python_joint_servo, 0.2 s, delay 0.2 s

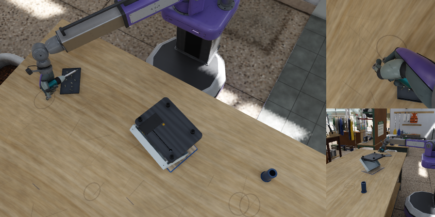R joints 31 87 269 27 -73 58, 804 -294 58, 34 78 -52, 25 -61 -75, 0, tips 37 66 101, 19 32 74, 6 29 74, -8 25 70, -22 29 72. Torso joints 545. Base. Camera 1023 477 1300, -33 -22 -92, -53 85 -2
arm.servo_j([0.534, 1.512, 0.269, 0.475, -1.283, 1.018])
arm.gripper.move(0.000)
arm.move_thumb(0.037, 0.066, 0.101)
arm.move_index(0.019, 0.032, 0.074)
arm.move_middle(0.006, 0.029, 0.074)
arm.move_ring(-0.008, 0.025, 0.070)
arm.move_little(-0.022, 0.029, 0.072)
torso.move(0.545)
base.move(0.000, 0.000, 0.000)

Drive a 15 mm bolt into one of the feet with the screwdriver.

arm.servo_j([0.475, 1.549, 0.234, 0.535, -1.230, 0.977])
arm.move_thumb(0.033, 0.067, 0.101)
arm.move_index(0.019, 0.031, 0.073)
arm.move_middle(0.006, 0.028, 0.071)
arm.move_ring(-0.007, 0.028, 0.051)
arm.move_little(-0.018, 0.028, 0.047)
